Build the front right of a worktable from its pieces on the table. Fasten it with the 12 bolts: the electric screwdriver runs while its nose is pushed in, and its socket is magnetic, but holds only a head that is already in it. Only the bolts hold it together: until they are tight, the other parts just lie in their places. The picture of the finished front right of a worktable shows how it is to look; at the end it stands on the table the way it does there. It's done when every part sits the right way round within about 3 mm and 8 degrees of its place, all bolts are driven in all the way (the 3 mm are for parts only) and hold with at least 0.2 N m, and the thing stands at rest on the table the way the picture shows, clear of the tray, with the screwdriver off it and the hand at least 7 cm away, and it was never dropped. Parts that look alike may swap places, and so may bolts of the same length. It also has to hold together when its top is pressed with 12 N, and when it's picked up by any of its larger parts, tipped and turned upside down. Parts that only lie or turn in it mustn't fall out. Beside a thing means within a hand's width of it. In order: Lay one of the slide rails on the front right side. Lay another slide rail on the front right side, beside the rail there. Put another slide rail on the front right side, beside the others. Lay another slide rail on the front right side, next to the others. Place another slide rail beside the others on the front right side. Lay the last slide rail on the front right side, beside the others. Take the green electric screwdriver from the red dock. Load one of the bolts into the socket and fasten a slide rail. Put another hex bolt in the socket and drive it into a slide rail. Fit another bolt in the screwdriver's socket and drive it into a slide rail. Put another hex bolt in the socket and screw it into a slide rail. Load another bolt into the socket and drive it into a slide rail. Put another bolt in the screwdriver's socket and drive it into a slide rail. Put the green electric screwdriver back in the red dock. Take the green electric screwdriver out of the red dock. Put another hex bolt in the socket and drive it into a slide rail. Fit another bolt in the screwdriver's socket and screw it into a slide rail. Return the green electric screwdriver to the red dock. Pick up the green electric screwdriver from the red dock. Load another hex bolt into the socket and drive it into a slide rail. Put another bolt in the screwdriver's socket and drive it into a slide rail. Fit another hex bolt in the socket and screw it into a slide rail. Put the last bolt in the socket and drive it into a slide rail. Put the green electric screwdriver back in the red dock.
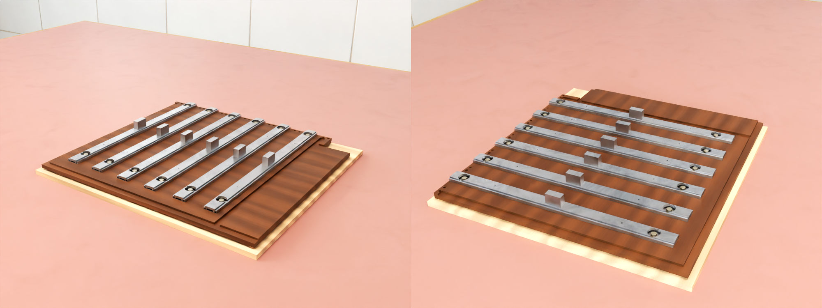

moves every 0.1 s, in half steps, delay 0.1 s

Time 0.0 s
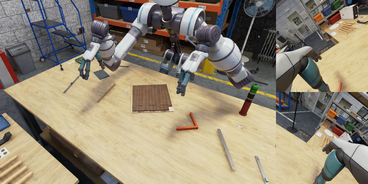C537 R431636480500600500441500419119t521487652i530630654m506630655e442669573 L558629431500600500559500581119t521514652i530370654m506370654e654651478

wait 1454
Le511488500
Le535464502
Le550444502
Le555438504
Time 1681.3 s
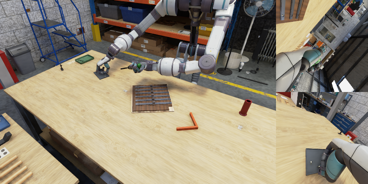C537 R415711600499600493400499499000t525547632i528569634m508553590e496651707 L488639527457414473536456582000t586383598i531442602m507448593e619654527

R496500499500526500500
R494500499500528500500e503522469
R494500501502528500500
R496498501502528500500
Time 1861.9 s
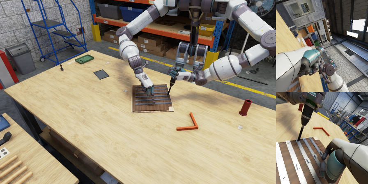C537 R512698501500600499555499416001t524543633i527574635m508554593e466633630 L546651516420476555556504583000t571377596i531452587m507456581e690602491

hold
L500496500e493498497
L500492500
L500488498
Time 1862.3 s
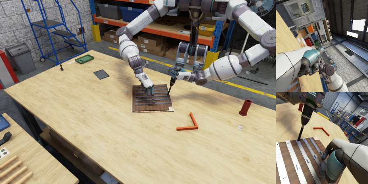C537 R512698501500600499555499416001t524543633i527574635m508554593e466633630 L546651516420476555556503583000t571377596i531452587m507456581e690602491

L500482498
L500486500
L500490502
hold
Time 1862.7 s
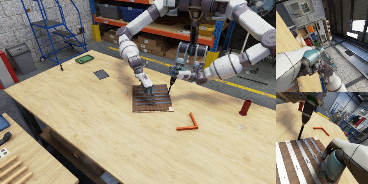C537 R512698501500600499555499416001t524543633i527574635m508554593e466633630 L546648515420475555556503583000t571377596i531453587m507456581e691601491

hold
hold
hold
hold
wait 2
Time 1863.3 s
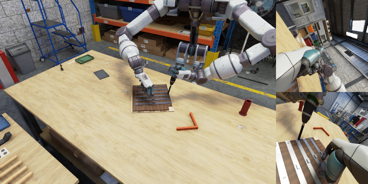C537 R512698501500600499555499416001t524543633i527574635m508554593e466633630 L546648515420475555556503583000t571377596i531453587m507456581e691601491

hold
hold
hold
hold
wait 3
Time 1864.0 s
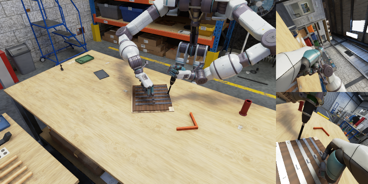C537 R512698501500600499555499416001t524543633i527574635m508554593e466633630 L546648515420475555556503583000t571377596i531453587m507456581e691601491

hold
hold
hold
hold
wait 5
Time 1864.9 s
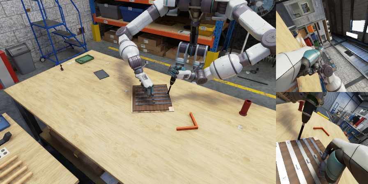C537 R512698501500600499555499416001t524543633i527574635m508554593e466633630 L546648515420475555556503583000t571377596i531453587m507456581e691601491

hold
hold
hold
hold
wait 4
